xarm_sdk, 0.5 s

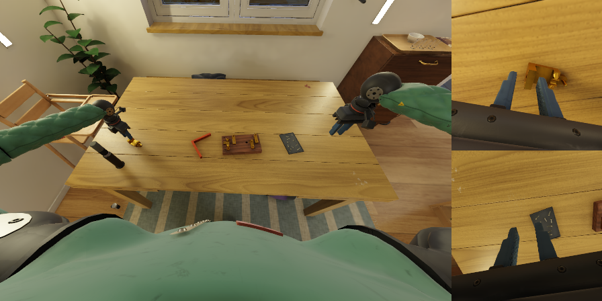R 561 -447 270, 0 1 -100, -11 99 1, 26. L 658 612 55, 0 0 -100, -38 -92 0, 32. Camera 129 4 763, 54 2 -84, 4 -100 0
right.set_servo_cartesian([560.5, -446.7, 270.1, 179.5, 0.0, -173.8])
right.set_gripper_position(202)
left.set_servo_cartesian([658.0, 612.2, 55.2, 179.8, -0.1, -22.4])
left.set_gripper_position(246)

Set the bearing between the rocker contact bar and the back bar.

right.set_servo_cartesian([560.7, -446.6, 270.1, 179.6, 0.0, -173.8])
left.set_servo_cartesian([650.7, 607.5, 31.0, 179.8, -0.1, -22.4])
left.set_gripper_position(191)
